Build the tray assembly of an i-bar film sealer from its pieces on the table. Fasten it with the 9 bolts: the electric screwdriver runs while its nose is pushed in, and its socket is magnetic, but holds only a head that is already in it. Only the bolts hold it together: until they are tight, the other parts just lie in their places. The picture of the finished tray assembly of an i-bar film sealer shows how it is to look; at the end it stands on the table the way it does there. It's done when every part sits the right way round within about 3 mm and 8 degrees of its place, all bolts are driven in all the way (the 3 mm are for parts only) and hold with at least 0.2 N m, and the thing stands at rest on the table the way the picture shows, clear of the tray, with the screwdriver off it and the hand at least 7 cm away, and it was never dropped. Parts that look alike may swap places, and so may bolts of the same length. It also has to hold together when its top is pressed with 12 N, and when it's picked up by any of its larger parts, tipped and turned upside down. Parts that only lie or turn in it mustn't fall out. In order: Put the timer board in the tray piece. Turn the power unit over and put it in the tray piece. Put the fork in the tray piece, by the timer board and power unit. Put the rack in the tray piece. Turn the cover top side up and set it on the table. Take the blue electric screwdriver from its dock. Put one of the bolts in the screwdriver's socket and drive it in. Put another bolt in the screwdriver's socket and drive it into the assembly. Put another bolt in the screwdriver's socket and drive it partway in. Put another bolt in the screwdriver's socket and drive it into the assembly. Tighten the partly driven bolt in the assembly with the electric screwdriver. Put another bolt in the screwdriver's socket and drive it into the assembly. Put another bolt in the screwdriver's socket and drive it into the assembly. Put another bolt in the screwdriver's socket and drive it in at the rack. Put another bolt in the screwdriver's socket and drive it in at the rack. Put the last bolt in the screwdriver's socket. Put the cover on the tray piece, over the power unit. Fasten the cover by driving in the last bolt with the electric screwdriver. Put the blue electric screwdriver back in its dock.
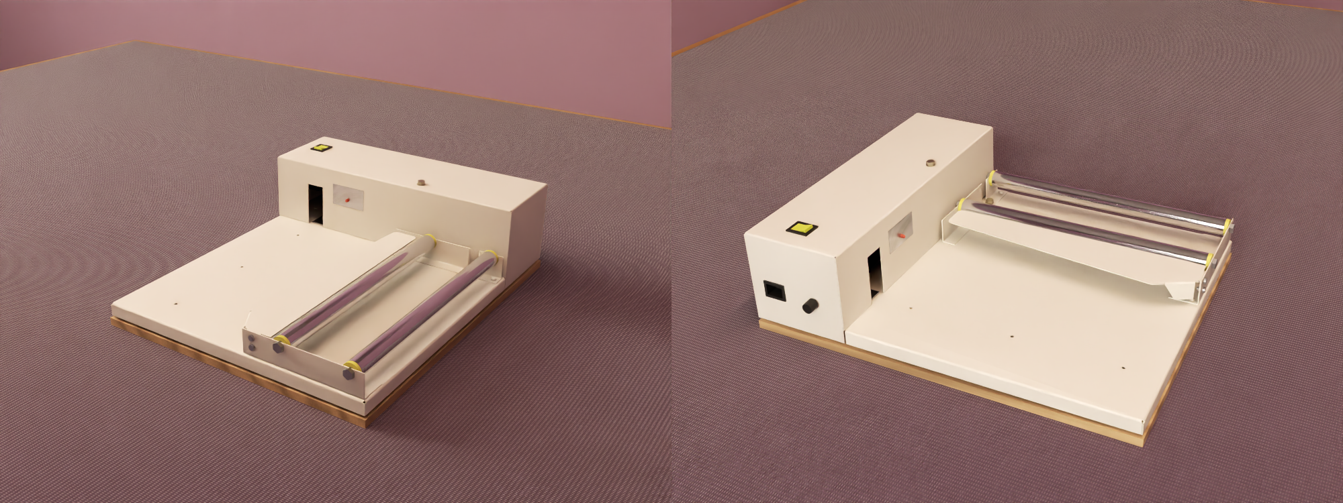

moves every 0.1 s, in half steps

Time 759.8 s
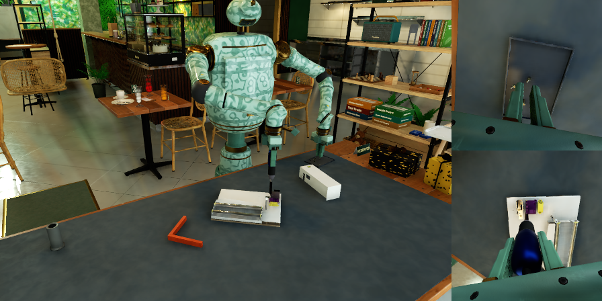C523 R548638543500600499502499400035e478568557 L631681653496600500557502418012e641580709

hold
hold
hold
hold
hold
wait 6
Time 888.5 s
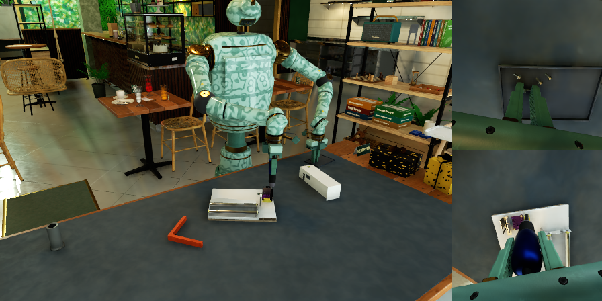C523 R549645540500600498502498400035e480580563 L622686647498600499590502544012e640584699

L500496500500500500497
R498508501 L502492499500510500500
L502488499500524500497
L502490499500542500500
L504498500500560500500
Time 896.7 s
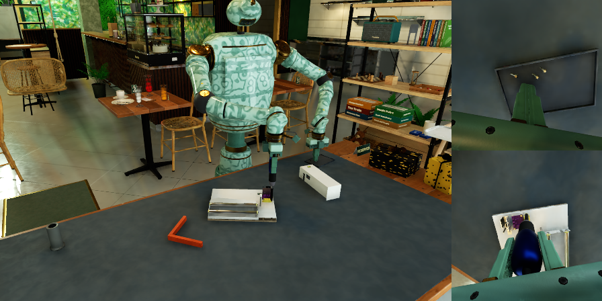C523 R549644540500600499502499400035e479579562 L623684647498600499597502524000e640583699

hold
hold
R499498503
hold
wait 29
L500498500500500500512
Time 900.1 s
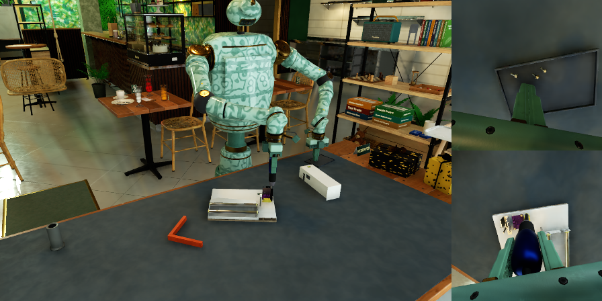C523 R549644540500600499502499400035e479579562 L623684647498600499597502524000e640583699

L499496503
L499494503
L501490502500494500500
L502486499500488500500
L503484501500472500500
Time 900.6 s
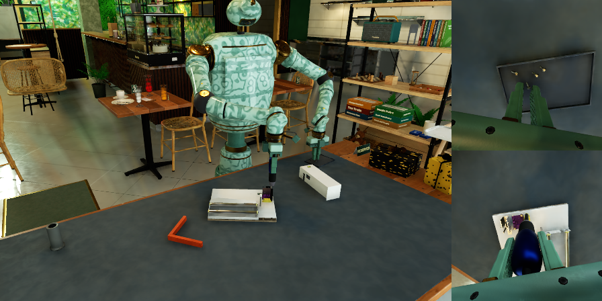C523 R549644540500600499502499400035e479579562 L623682647498600499595502531012e641582700

L503486501499456498500
L504488503499440498500
L505488502499426498500
L507490501499418498500
L507492501499416498500
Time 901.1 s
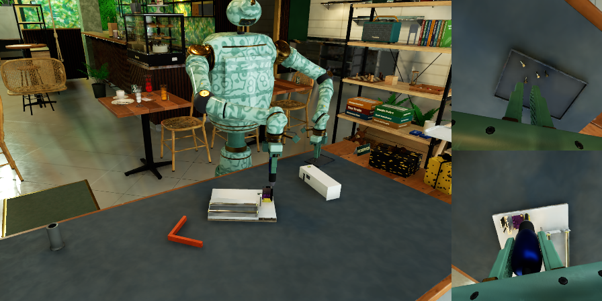C523 R549644540500600499502499400035e479579562 L624679646501600498558501581012e641581703

L507496501499420498500
L505500502499426498500e500500500
L505504502499438498500
L504506500499454498500
L501508502499474498500
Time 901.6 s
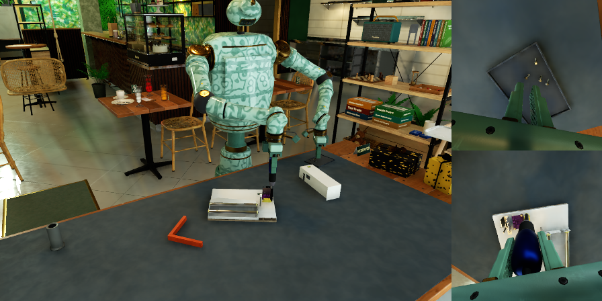C523 R549644540500600499502499400035e479579562 L625680646503600499506501600012e640582703

L500506500497488499500
L500504500
L500502500500500500500
L498500501
hold
hold
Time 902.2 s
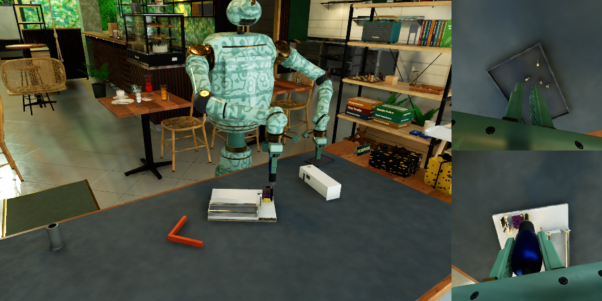C523 R549644540500600499502499400035e479579562 L625680646504600498503502600012e640583703

hold
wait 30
L501498502500502500500
L501498502500512500500
L498498501501526502500
L496498502503546501500
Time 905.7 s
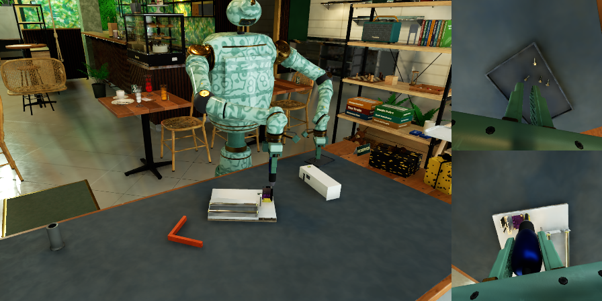C523 R549644540500600499502499400035e479579562 L625680646503600498513501599012e640583703

L496498502504564503500
L496496500504582503500
L496496502503592505500
L496494502503596505500
L496496502503596505500
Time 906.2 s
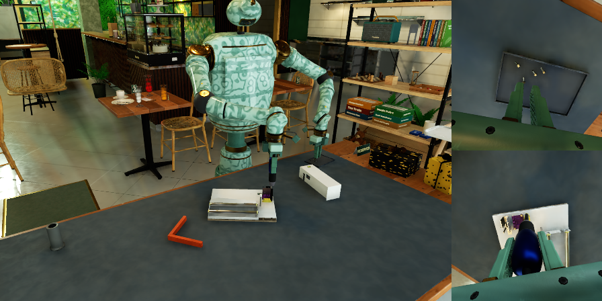C523 R549644540500600499502499400035e479579562 L625679647499600500577501564012e641581702

L494496501503596505500
L496496500501596506500
L495498503499596507500e506490490
L496498502499598507500
L495496503499598507500
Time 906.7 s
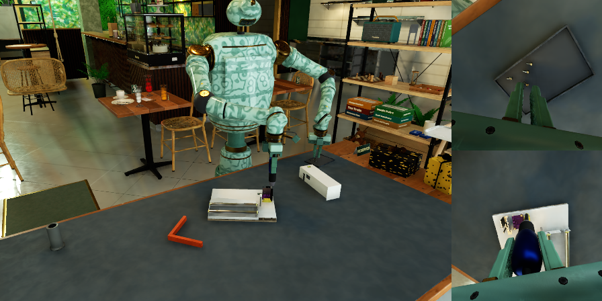C523 R549644540500600499502499400035e479579562 L624679647494600505595507471012e642579700

L495496503499598507500
L495496504497596508500
L495498504497596508500
L496498502495598509500
L496496500495596509500
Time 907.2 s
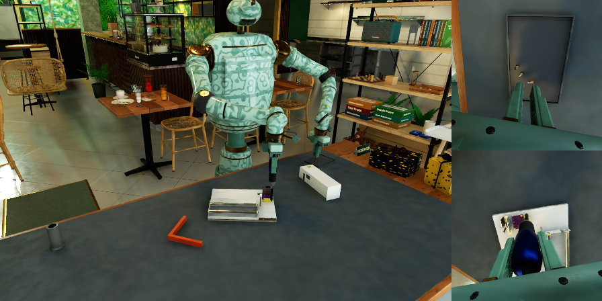C523 R549644540500600499502499400035e479579562 L624678647492599508545510411012e643578698

L496496502494596510500
L495496503494594510500
L495498503494592510500
L496500502494584510500
L496506502495568507500
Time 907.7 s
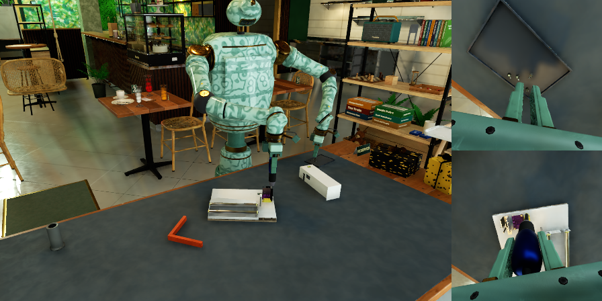C523 R549644540500600499502499400035e479579562 L623678647490599510456505410012e643578698

L498510501496548506500
L498510501497526504500
L498508501498512501500
hold
hold
